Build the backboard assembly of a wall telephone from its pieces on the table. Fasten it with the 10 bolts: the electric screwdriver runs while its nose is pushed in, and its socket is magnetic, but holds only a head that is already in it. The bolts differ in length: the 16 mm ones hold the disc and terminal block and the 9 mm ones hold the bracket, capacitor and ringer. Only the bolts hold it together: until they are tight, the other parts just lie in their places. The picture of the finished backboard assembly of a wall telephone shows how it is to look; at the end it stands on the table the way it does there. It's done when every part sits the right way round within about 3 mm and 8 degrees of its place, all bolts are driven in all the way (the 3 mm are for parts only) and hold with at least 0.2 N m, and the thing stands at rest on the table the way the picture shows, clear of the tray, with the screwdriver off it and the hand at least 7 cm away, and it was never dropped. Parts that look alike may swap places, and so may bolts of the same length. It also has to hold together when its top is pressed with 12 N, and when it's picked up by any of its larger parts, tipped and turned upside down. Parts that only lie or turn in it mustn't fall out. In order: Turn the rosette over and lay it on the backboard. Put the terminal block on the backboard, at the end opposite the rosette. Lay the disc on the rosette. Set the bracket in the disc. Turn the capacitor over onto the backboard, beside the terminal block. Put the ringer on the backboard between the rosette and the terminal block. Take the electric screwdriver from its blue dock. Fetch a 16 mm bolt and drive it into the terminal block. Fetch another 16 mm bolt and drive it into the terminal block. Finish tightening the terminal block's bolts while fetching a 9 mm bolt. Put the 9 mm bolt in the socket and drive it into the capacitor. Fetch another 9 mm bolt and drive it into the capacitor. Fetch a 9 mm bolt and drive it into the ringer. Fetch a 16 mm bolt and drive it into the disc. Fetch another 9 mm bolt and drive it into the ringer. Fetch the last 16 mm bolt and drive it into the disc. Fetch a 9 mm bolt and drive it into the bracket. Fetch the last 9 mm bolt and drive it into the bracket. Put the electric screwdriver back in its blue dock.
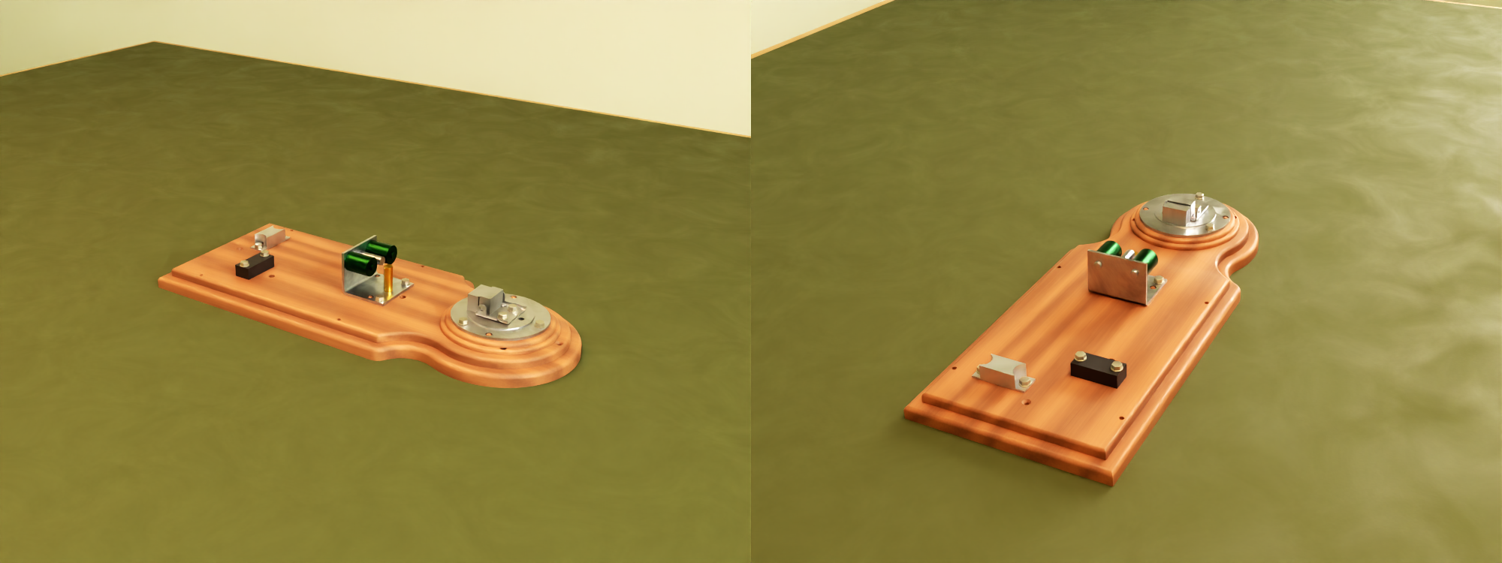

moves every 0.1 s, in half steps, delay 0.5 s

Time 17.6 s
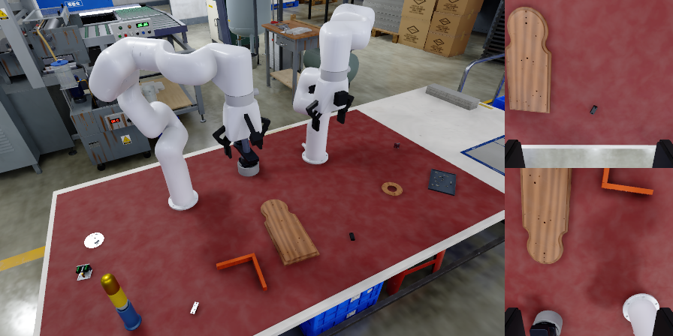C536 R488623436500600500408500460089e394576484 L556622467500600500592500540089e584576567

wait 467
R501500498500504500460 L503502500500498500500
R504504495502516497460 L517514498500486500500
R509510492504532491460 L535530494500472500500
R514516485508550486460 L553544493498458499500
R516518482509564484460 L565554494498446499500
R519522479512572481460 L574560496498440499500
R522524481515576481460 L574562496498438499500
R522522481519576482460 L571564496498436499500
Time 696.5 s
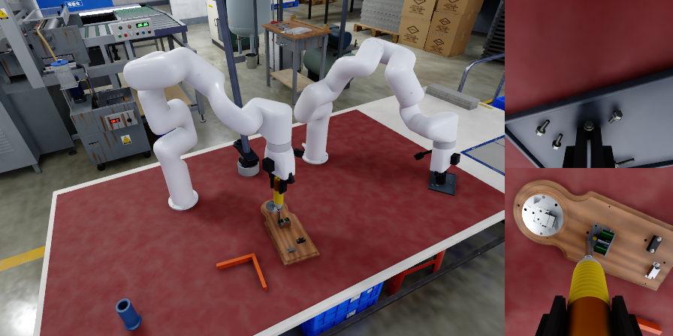C536 R514665445499600499563500423034e421573487 L686709493514597483577501564002e597589519

L500482500
L503474500
L500478500
L500488500
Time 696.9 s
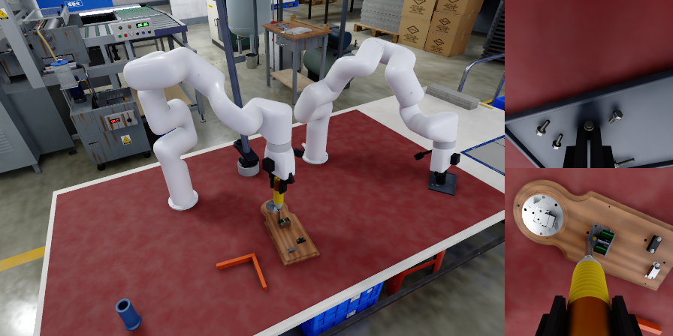C536 R514665445499600499563500423034e421573487 L686709493514597483577500564002e597589519

L500496500
hold
hold
Le494502491
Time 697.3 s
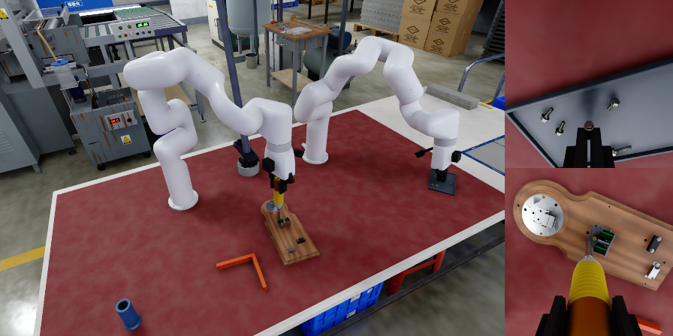C536 R514665445499600499563500423034e421573487 L686705493514597482577500564002e595587520

hold
hold
hold
hold
hold
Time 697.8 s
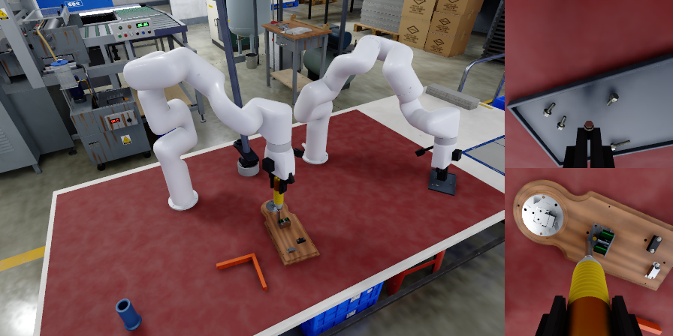C536 R514665445499600499563500423034e421573487 L686705493514597482577501564002e594587519

hold
hold
hold
hold
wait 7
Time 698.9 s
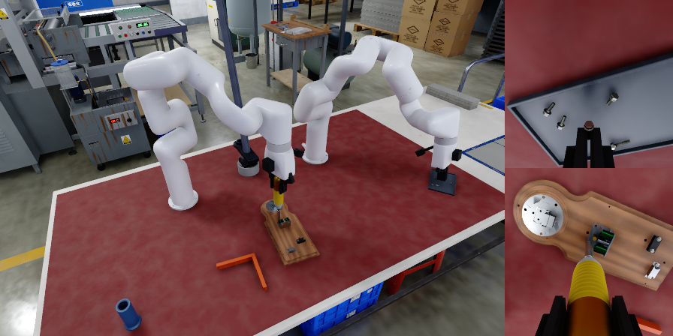C536 R514665445499600499563500423034e421573487 L686705493514597482577501564002e594587519

hold
hold
hold
hold
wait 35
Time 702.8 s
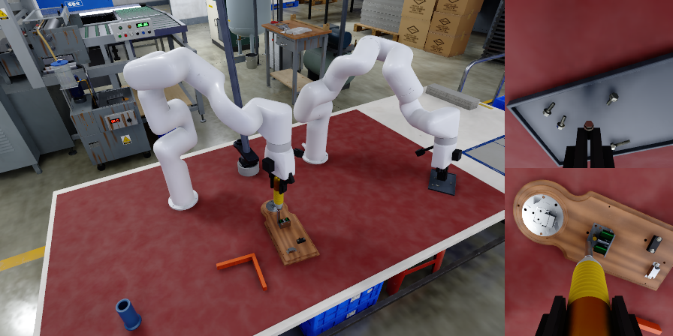C536 R514665445499600499563500423034e421573487 L686705493514597482577501564002e594587519

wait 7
L500498500
R500502500 L497486498500502500500
R500506500 L494474495500508500500
R500510500 L484478488500518500500
R500514500 L471494483500528503500
L463500477499534502500
L464498478500534500500
R499510502 L463498477500536500500
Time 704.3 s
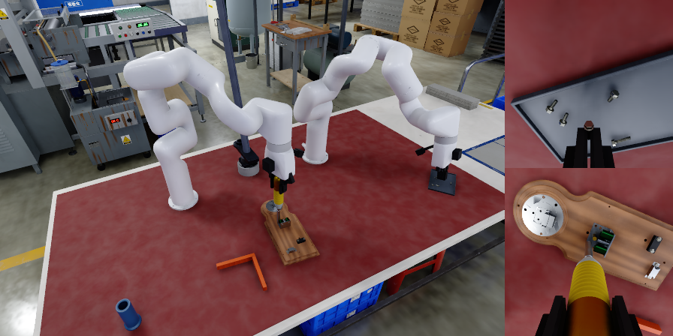C536 R514666445499600499563500423034e421573487 L686701492514597482578500562002e592586521

L461498472500538500500
L463500477500536500500
L463498477499536502500
L460498477499536502500
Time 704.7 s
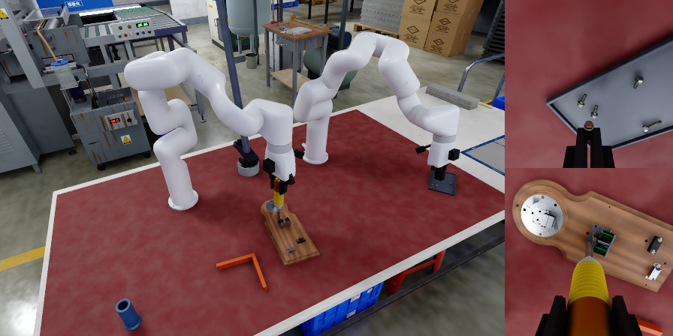C536 R514666444498600499563500423034e422573487 L679701488509597479591501542002e590583523

L463498477497536500500
R497510500 L461500475497538500500
L463498479496536499500
L461498478496536499500
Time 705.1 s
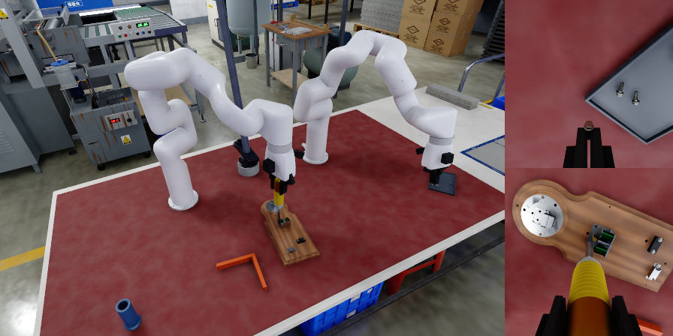C536 R514667444498600499563500423034e422573487 L670700482502597478599501515002e588582526

R500510500 L461500478496536499500
L460498477496536499500
L461498478496536499500
L461500478493536500500
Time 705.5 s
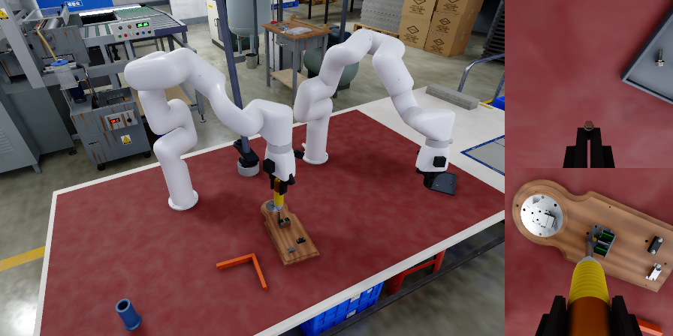C536 R514667444499600499563500423034e421573487 L662700477496597476599500487002e587580528

L461498478493536500500
R499510502 L462498481493536500500
L459498478491536498500
L460500480491534498500
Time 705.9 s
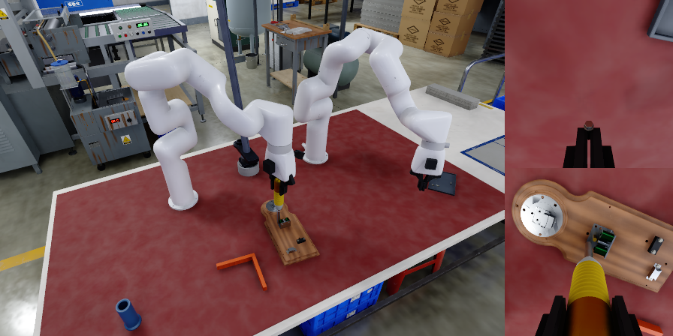C536 R514667444498600500563501423034e422573486 L653700473490596474592499461002e585579529

L462498481491534498500
L462498481491536498500
R497510500 L460498480490536497500
L459498481490534497500
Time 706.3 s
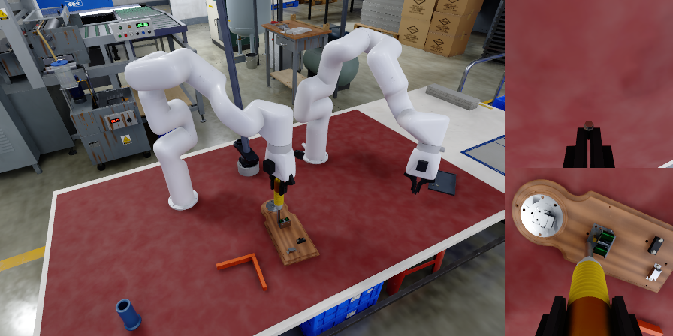C536 R514667444498600499563501423034e422573486 L645699468484595472578495437002e584579530

L461498482490534497500
L462498481488534499500
L459498481488534499500
L461498482487534497500
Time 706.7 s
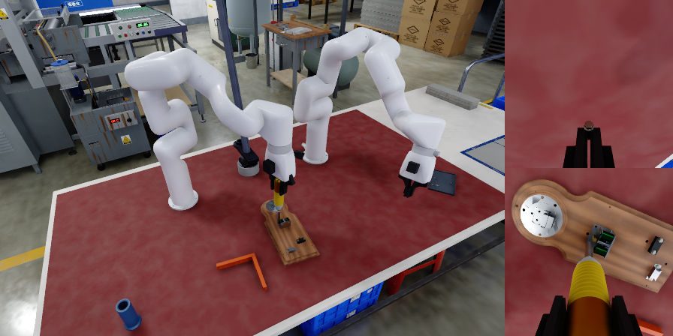C536 R514667444499600499563500423034e422573486 L636699463478593471558488419002e583578531

L459498481487534497500
L459500484487532497500
L461498482485534496500
L458498483485534496500
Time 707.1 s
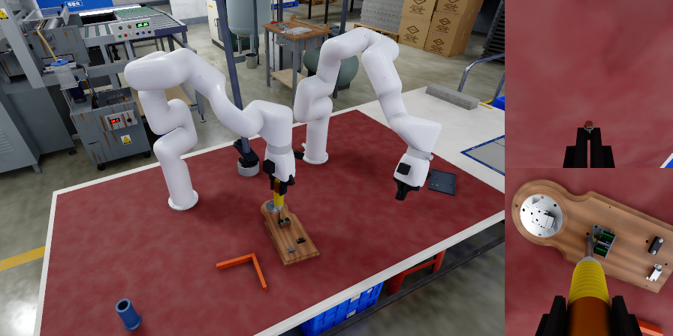C536 R514667444499600499564500423034e422573486 L628699460472591470535480408002e582578532

L461498482485532496500
L458500483484534498500
L458498483482534497500
L461498485482532497500
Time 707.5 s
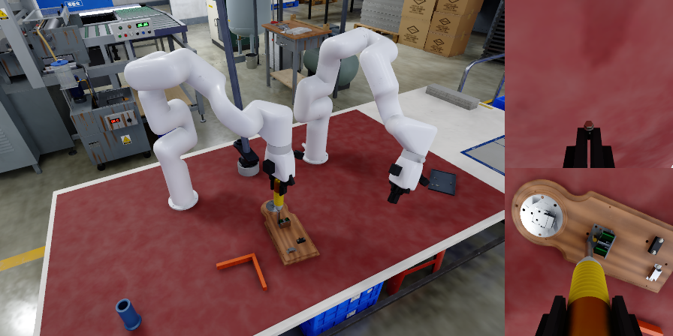C536 R514667444499600499563500423034e422573487 L618698456466589468510470405002e581578532

L458498486482532497500
L458500486482532497500
L458498486481532495500
L460498487482530497500
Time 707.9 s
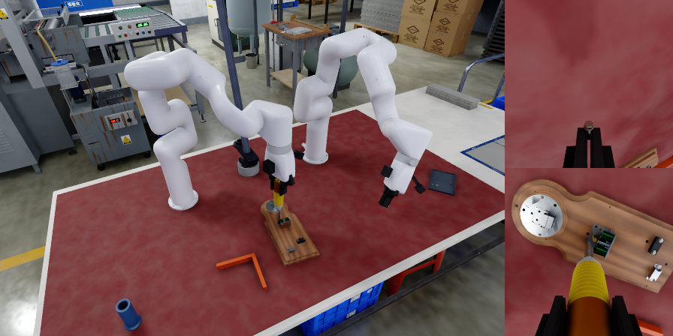C536 R514667444499600499563500423034e422573487 L610698452460586467485459410002e580577531

L458498486482530497500
L458498486481530495500
L458498486478530496500
L460498487478530496500
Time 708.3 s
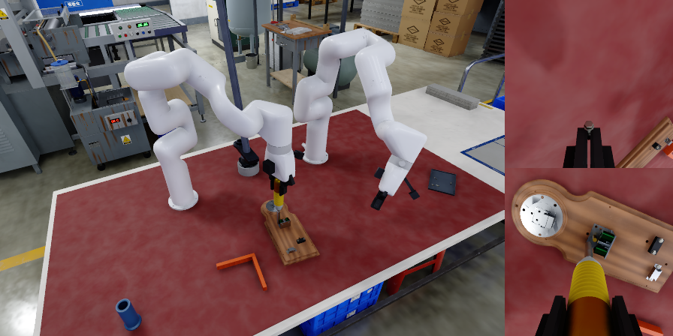C536 R514667444499600499563500423034e422573487 L601698449455583466463448423002e579577531

L460498487479528494500
L458498486478528496500
L458498486478528496500
L460498487478528496500
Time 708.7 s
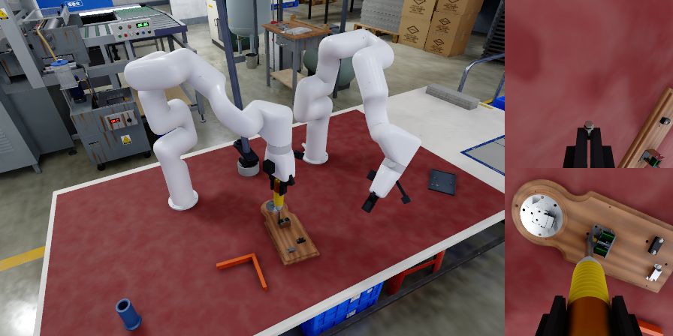C536 R514667444499600499563500423034e422573487 L591697446449579465445440442002e579578530

L457498487478528496500
L458498488476528495500
L456498489476528495500
L456498489476526495500
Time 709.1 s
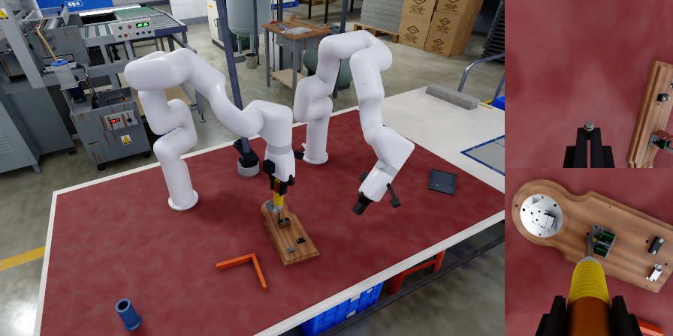C536 R514667444499600499563500423034e422573487 L583697443445575464433434466002e578578529

L457498490475526496500
L457498490475526496500
L457500490474526495500
L458498488474526495500
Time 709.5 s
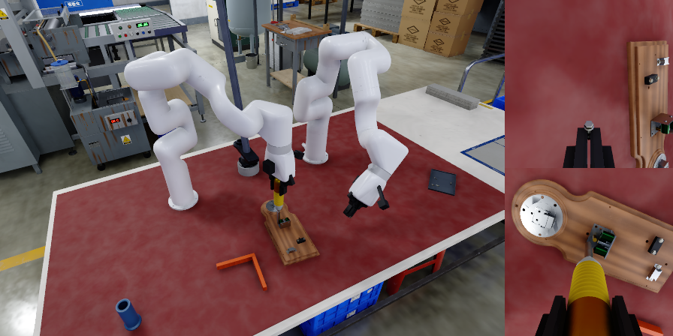C536 R514667444499600499563500423034e422573487 L573696440440571464426434493002e577578528

L457498490474524495500
L456498489474524495500
L456498492474524495500
L457496490474524495500
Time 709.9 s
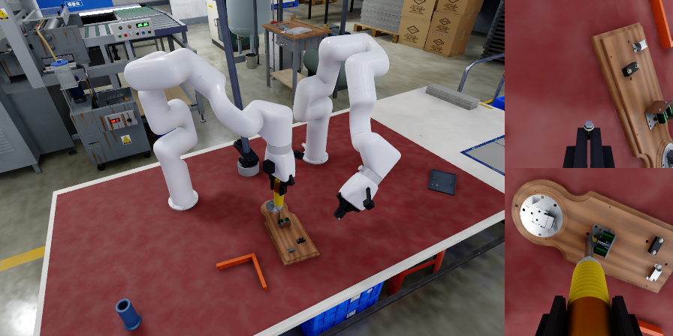C536 R514667444499600499563500423034e422573487 L564696438435567463425438521002e577579526

L456498492471524495500
L456500492471522495500
L456500492471522495500
L456496492472522494500
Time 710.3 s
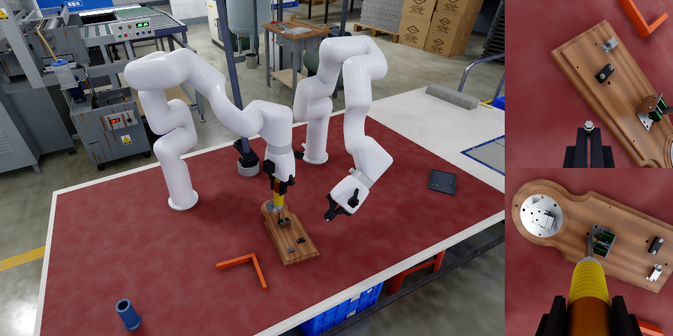C536 R514667444499600499563500423034e422573487 L554696435431562463428447546002e576580524

L458496493472520494500
L456498492471520495500
L456498492471520495500
L458498493471520495500
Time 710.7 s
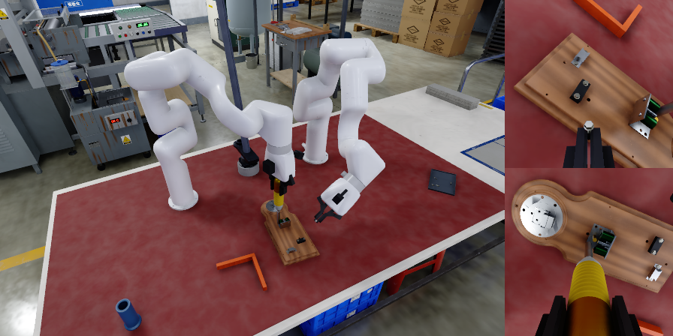C536 R514667444499600499563500423034e422573487 L544695433426557463437462568002e576581522

L458498493472520497500
L468508496477516497500
L478514496484510498500
L486526499491506498500
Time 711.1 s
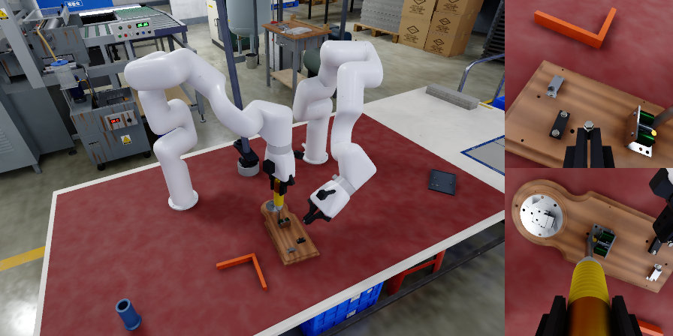C536 R514667444499600499563500423034e422573487 L535695432423552463448482583002e575582519

L493536500
L500538500
L500534500
L500526500
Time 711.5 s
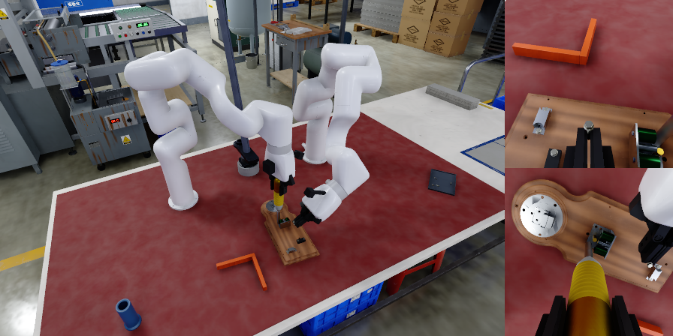C536 R514667444499600499563500423034e422573487 L528696430420547464458498591002e575584515

L502518501
hold
hold
hold
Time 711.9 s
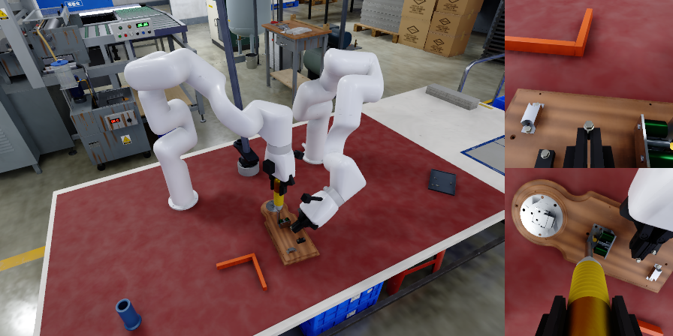C536 R514667444499600499563500423034e422573487 L527704430419547464459500591002e577588510

hold
Re506500512
hold
hold
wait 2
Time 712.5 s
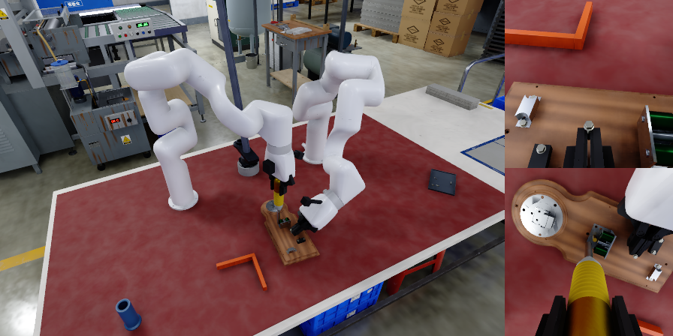C536 R514667444499600499563500423034e422573487 L527706431419547464460500591002e577589508

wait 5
R499508502
R499502502500496500500
R499494502500494500500
R499490502
R500486500500498500500
R501470498500498500500
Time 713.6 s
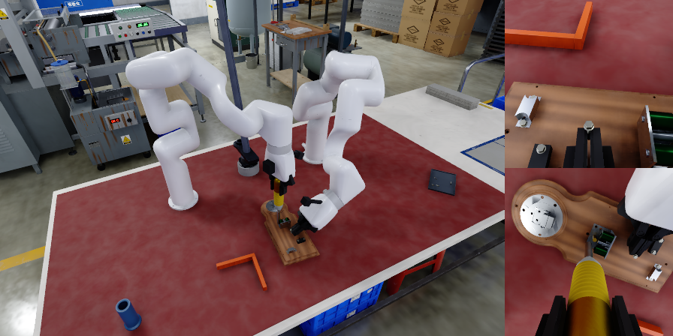C536 R514667444499600499563500423034e422573488 L527706431419547464459500591002e577589508

R501458498
R501462498
R500470500
R500480500
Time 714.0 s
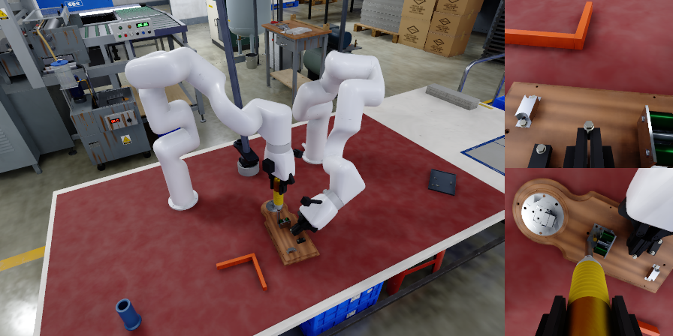C536 R514666445499600499566500425034e421573489 L527706431419547464459500591002e577589508

hold
hold
hold
hold
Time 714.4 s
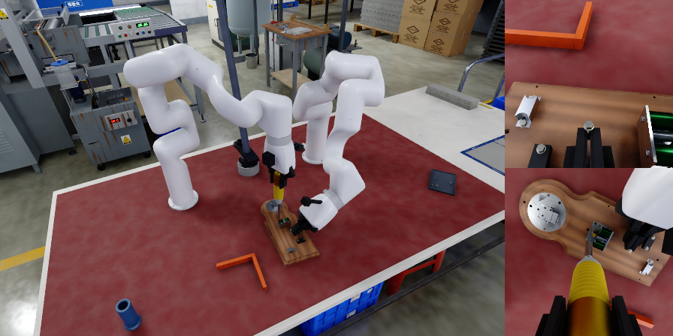C536 R514658445499600499566500425034e420573490 L527706431419547464459500591002e577589508

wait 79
R504492501 L503498500
R514474501500498500500 L507482500500500500500
R529452502500494500500 L520466497499504502500
R543436503500492500500 L543460493498510503500
R558426504500490500500 L568460497498516506500
R571420506500490500500 L581460506500522507500
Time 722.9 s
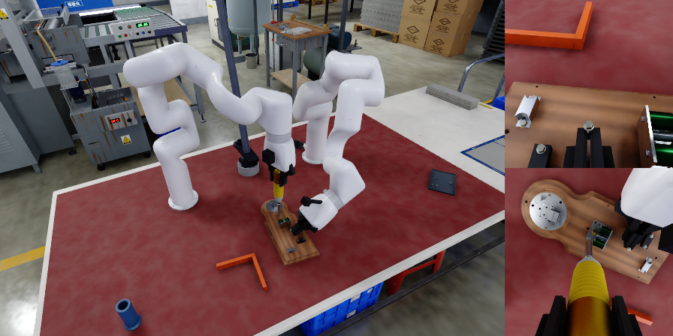C536 R514658445499600499566500425034e420573490 L527706431419547464459500591002e577589509

R577428508500488500500 L579462522498526509500
R584444511503484500500 L576472543498526509500
R588466509501484498500 L564484558500526510500
R589494512501486498500 L547494566500524510500
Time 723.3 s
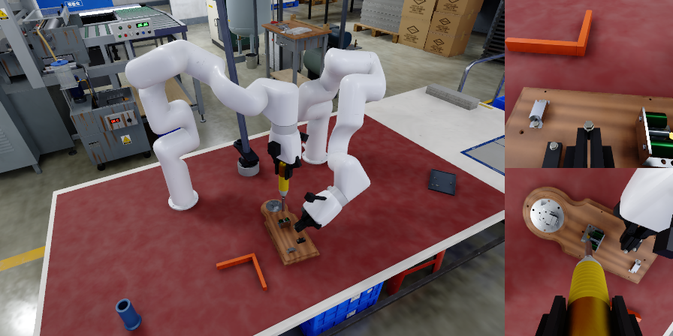C536 R521647445499600499569500428034e424573486 L533699430417545467463501593002e580586513

R577512514501488498500 L534500564500520507500
R557520508501490498500 L521506551501514506500
R533514503500494497500 L510506533501508506500
R514504501 L503504515500504503500
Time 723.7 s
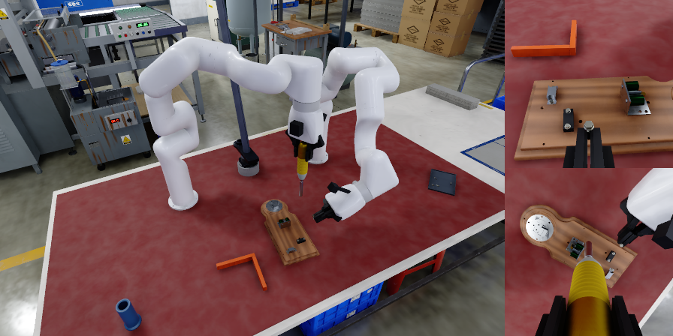C536 R538633447499600500576500435034e438577475 L550692436410541482480500598002e586587515

hold
hold
L500500500
hold
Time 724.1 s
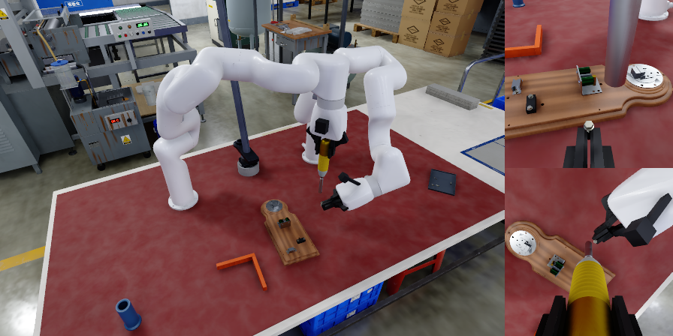C536 R553636449500600500581501442034e449583469 L556692448407536492492500600002e589587516

hold
hold
hold
hold
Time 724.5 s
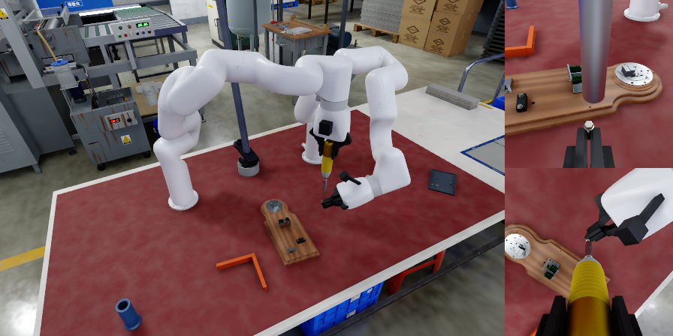C536 R554636449500600500582500442034e449583469 L556692449407535493493500600002e589587516

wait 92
R498508499500498500500
R497520498
R495526496500498500500
R497520498500498500500
R498514499
R498514499
R500510497 L500498500
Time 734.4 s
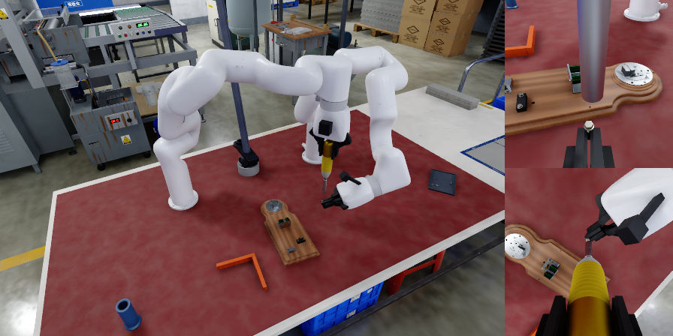C536 R553638449500600500582500443034e449583469 L556692449407535493493500600002e589587516

hold
hold
hold
hold
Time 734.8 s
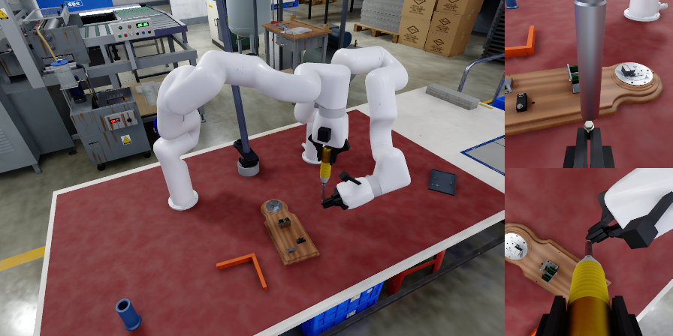C536 R553643449500600500583500444034e448583469 L556692449407535493493500600002e589587516

hold
hold
hold
hold
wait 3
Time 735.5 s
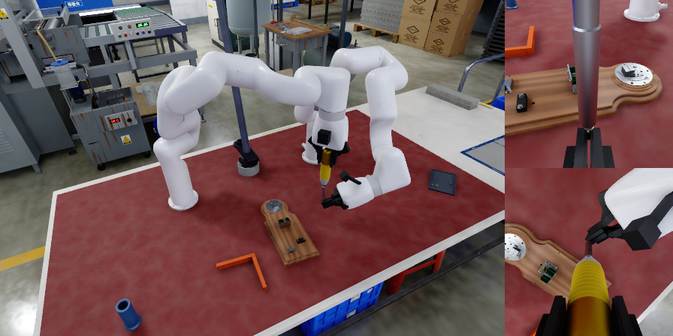C536 R553644448500600500583500444034e448583469 L556692449407535493493500600002e589587516

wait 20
R499498502
R496498502500500497500
hold
hold
R500502500
R500506500
hold
R500500500
R500500500500506500500
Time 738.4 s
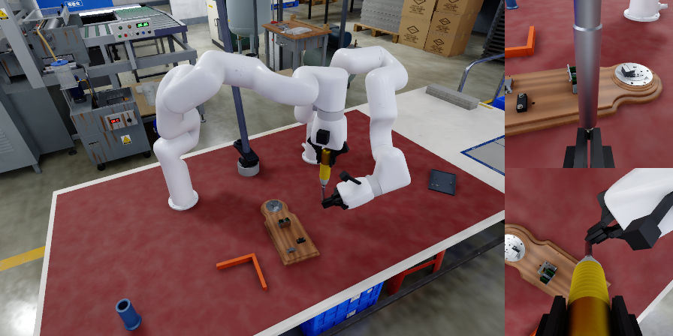C536 R552644449501600500583499444034e447582470 L556692449407535493493500600002e589587516

R500500500500514500500
R500500500500518500500
R500496500500518500500
R500496500500516500500
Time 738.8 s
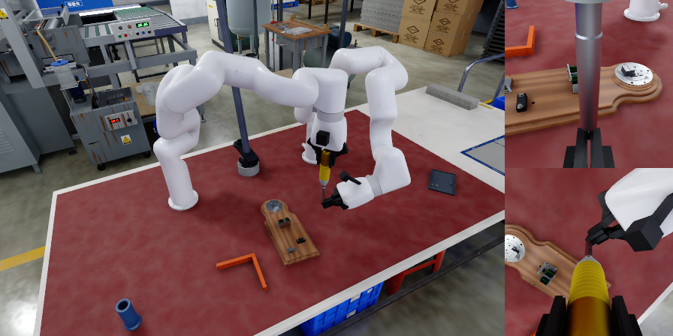C536 R552645449501600500583499444034e447582470 L556692449407536493493500600002e589587516

R500498500500514500500
R500498500500510500500
hold
hold
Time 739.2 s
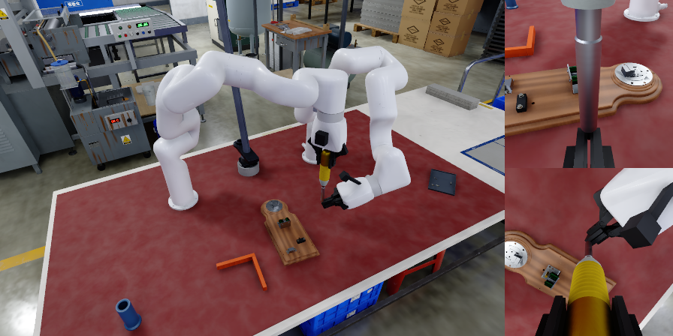C536 R552645449501600500575499434034e447582470 L556692449407535493493500600002e589587516

hold
Re503498515
hold
hold
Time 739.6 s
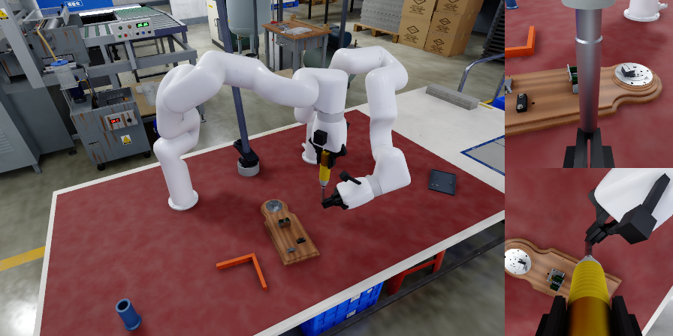C536 R552645449501600500570499429034e447582470 L556692449407535493493500600002e589587516

hold
hold
hold
hold
hold
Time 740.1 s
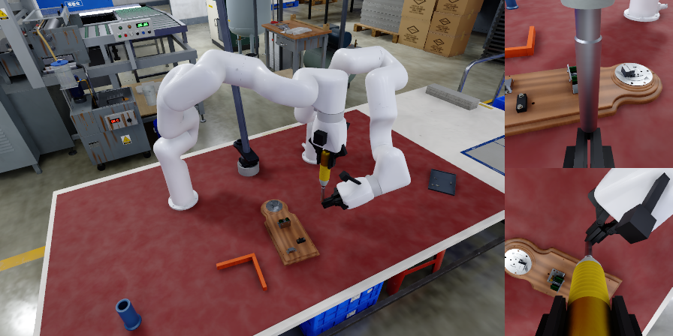C536 R552645449501600500571499429034e447582472 L556692449407535493493500600002e589587516

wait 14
L500500500500500500514
L500502500500500500504
hold
L512500501
L530498500
L552500502
L561500506
L562500504
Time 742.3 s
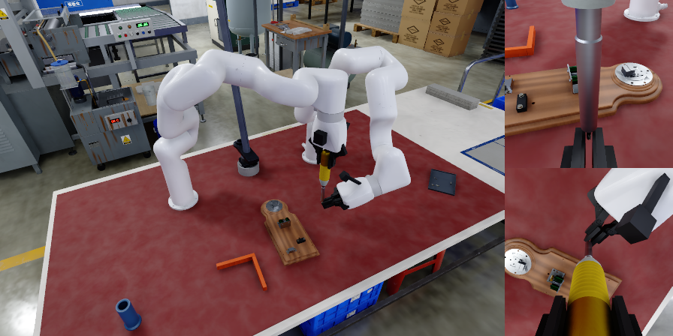C536 R552645449501600500570499429034e447582472 L556692449407535493493500600015e589587516

L543500503
L523500503
L513500500
hold
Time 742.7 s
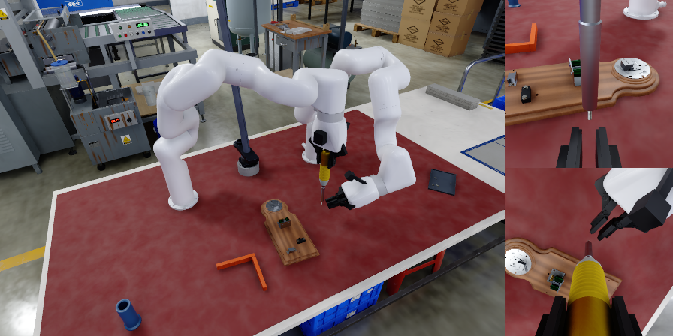C536 R552645449501600500570499429034e447582472 L564692449407535493493500600010e593589516

hold
hold
L500500500e511502506
hold
